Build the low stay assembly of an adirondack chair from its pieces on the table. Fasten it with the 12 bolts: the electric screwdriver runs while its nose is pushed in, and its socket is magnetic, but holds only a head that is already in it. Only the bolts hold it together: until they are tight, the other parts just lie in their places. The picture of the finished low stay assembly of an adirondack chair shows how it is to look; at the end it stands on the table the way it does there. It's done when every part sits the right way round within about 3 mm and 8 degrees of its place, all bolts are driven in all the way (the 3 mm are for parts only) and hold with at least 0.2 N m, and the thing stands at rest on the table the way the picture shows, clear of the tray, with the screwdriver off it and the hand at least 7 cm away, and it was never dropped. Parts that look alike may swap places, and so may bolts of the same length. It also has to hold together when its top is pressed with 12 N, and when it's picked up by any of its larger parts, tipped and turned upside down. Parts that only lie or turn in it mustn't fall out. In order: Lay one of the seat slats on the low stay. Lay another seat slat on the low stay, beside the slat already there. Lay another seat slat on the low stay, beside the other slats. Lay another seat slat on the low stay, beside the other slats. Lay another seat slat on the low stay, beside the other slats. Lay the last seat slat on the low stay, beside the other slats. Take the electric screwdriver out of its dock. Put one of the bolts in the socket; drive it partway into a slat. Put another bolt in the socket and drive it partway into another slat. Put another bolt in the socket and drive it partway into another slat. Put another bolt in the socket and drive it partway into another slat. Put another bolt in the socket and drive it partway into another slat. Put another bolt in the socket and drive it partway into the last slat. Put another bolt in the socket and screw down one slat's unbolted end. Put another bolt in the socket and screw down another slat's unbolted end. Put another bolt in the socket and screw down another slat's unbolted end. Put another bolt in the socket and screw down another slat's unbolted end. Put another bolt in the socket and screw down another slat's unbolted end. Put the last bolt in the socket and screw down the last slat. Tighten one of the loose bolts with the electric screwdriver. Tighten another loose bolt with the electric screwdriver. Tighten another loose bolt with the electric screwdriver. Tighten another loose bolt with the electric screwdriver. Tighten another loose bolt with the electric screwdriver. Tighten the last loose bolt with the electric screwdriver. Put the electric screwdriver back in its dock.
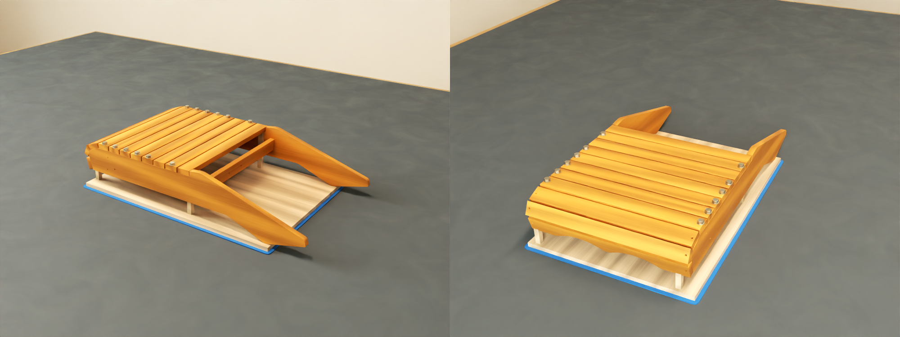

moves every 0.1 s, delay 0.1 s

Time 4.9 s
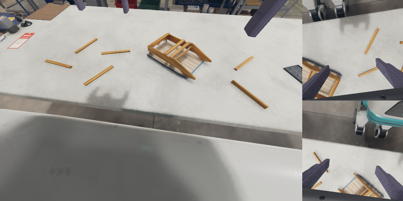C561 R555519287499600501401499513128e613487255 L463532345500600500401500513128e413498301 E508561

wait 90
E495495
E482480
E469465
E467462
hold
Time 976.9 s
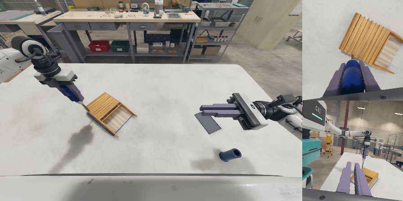C552 R546575296400501501501500600010e630568224 L403604331501600500600499500037e374548262 E500552

L500501500
L500500500
hold
hold
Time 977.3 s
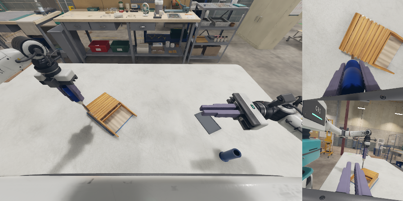C552 R546575296400501501501500600010e630568224 L403604332501600500600499500037e374549262 E500552

hold
hold
hold
hold
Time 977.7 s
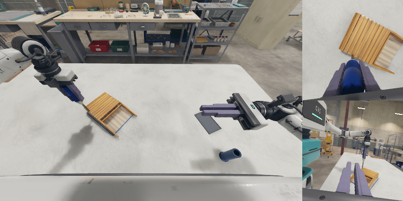C552 R546575296400501501501500600010e630568224 L403604332501600500600499500037e374548262 E500552

hold
hold
hold
hold
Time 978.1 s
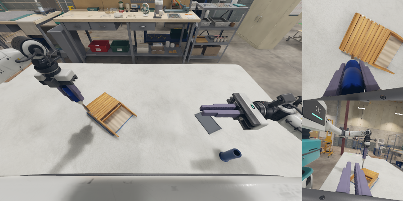C552 R546575296400501501501500600010e630568224 L403604332501600500600499500037e374548262 E500552

hold
hold
hold
hold
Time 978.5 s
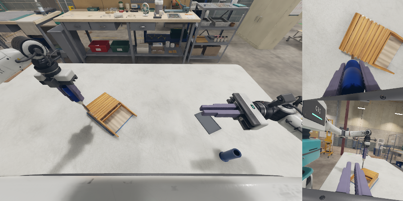C552 R546575296400501501501500600010e630568224 L403604332501600500600499500037e374548262 E500552

hold
hold
hold
L499500501
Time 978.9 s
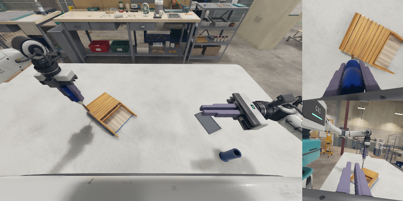C552 R546575296400501501501500600010e630568224 L403604331501600500600499500037e374548262 E500552

L498500501
L498500501
hold
L502499500
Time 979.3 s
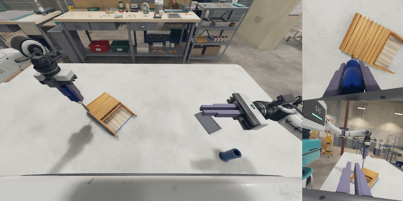C552 R546575296400501501501500600010e630568224 L402604332501600500600499500037e374548262 E500552

L504499500500500501500
L504499500
hold
L499500499
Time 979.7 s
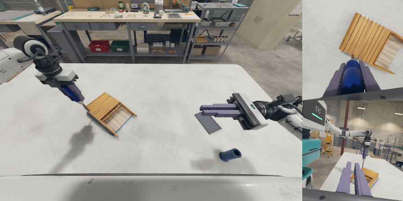C552 R546575296400501501501500600010e630568224 L403604332500600500600500500037e374549263 E500552

L496500497
hold
hold
L500499501
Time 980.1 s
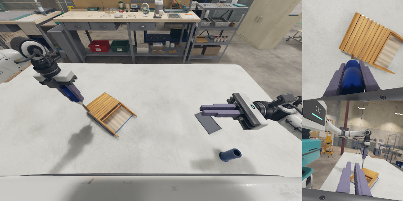C552 R546575296400501501501500600010e630568224 L403604331501600501600499500037e374548262 E500552

L500499502
L500500502
L500500501500502500500
L500500501501517500500
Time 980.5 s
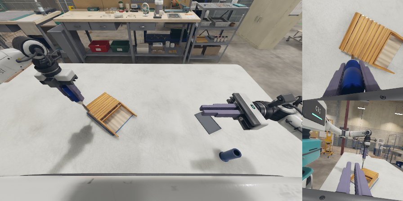C552 R546575296400501501501500600010e630568224 L403604332501600499600499499037e374549263 E500552

L500499500501535500500
L500500501501544500500
L500500501501545500500
L500500501501545500500
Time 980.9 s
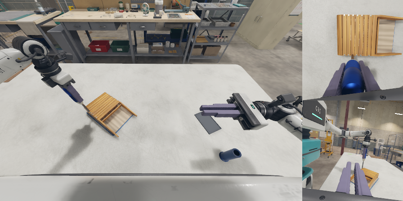C552 R546575296400501501501500600010e630568224 L402604331501600499586499449037e374548263 E500552

L500499501501545500500
L501500500501541500500
hold
L500499501500500500500
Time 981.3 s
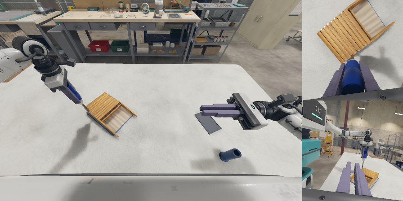C552 R546575296400501501501500600010e630568224 L402604331500600500541500409037e374547263 E500552

L500499501500492499500
L500500500500491500500
L501500500501494500500
hold
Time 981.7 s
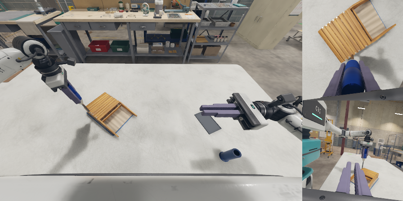C552 R546575296400501501501500600010e630568224 L402604331500600499550499413037e374548263 E500552

hold
hold
Le502507500
hold
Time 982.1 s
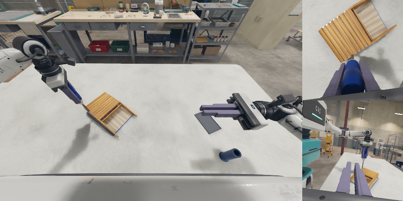C552 R546575296400501501501500600010e630568224 L402604331500600500550500414037e374548263 E500552

hold
hold
hold
hold
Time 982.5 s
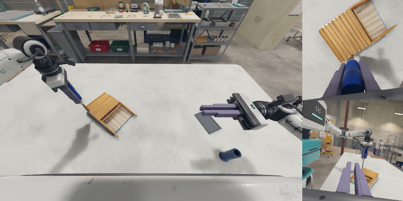C552 R546575296400501501501500600010e630568224 L402604331500600499550500414037e374549263 E500552

hold
hold
hold
hold
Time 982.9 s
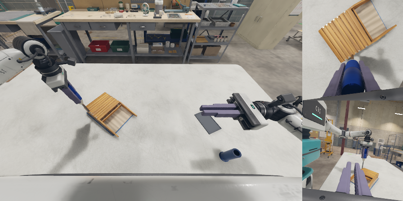C552 R546575296400501501501500600010e630568224 L402604331500600499550500414037e374549263 E500552

hold
hold
hold
L500500501
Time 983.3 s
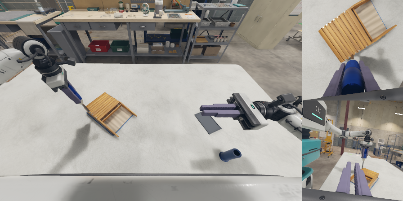C552 R546575296400501501501500600010e630568224 L402604331500600500550500414037e374549263 E500552

L500499503
hold
hold
L500500499
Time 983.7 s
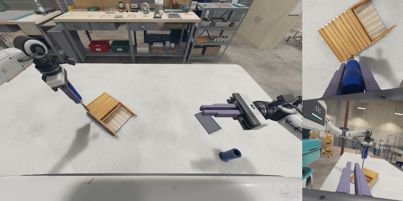C552 R546575296400501501501500600010e630568224 L402604331500600498550499414037e375549264 E500552

L500500496
L501499496
hold
L500500501
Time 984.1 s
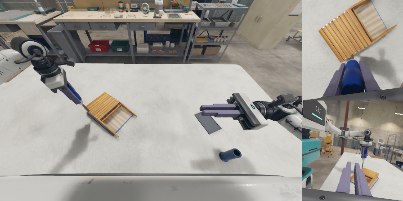C552 R546575296400501501501500600010e630568224 L402604330500600501551501414037e374549262 E500552

L499500504
L500500504
L500500503
L500500500
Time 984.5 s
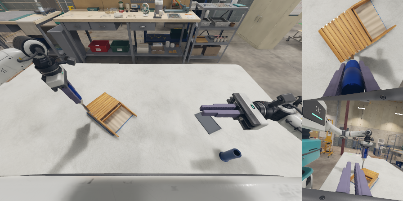C552 R546575296400501501501500600010e630568224 L402604331500600499550499414037e375549263 E500552

L500500498
L501499498
L501499499500499500500
L500500500500484500500
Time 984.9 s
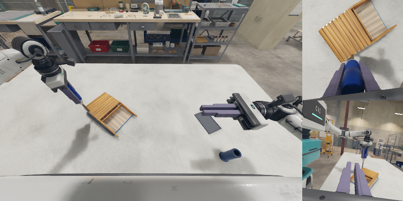C552 R546575296400501501501500600010e630568224 L402604331500600500551500414037e374549262 E500552

L500500500500466499500
L500500500500457499500
L500500500500455500500
L500499500500455500500
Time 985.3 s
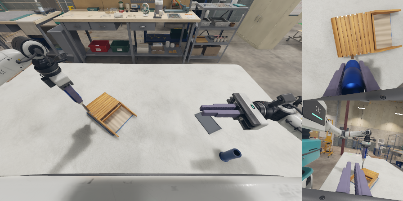C552 R546575296400501501501500600010e630568224 L403604331500600500587500450037e374550262 E500552

L500499500500455500500
L500499500500457500500
hold
L500500500500499500500
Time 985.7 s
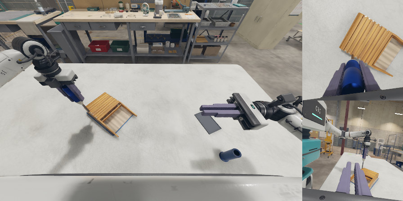C552 R546575296400501501501500600010e630568224 L403605331501600500599499511037e375551262 E500552

L500499500500508500500
L500500500500509500500
L500500500500506500500
hold
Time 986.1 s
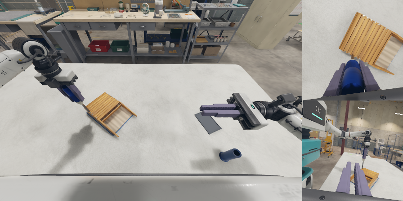C552 R546575296400501501501500600010e630568224 L403605331501600500600499501037e375551263 E500552

hold
hold
hold
hold
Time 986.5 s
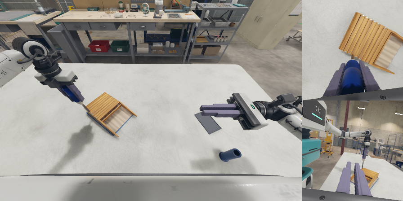C552 R546575296400501501501500600010e630568224 L403605331501600500600499501037e375551263 E500552

hold
hold
hold
hold
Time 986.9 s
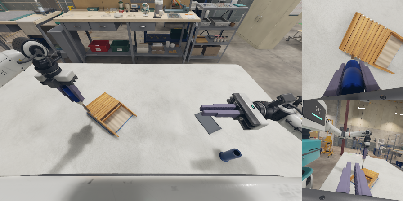C552 R546575296400501501501500600010e630568224 L403605331501600500600499501037e375551263 E500552

hold
hold
hold
hold
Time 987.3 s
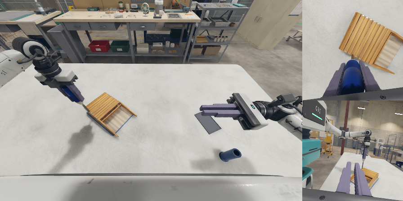C552 R546575296400501501501500600010e630568224 L403605331501600500600499501037e375551263 E500552

hold
hold
L500501500
L500502500
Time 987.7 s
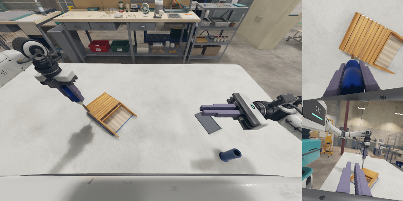C552 R546575296400501501501500600010e630568224 L403605331501600500600499501037e375551263 E500552

L500503500
L500504500
L500505500
hold
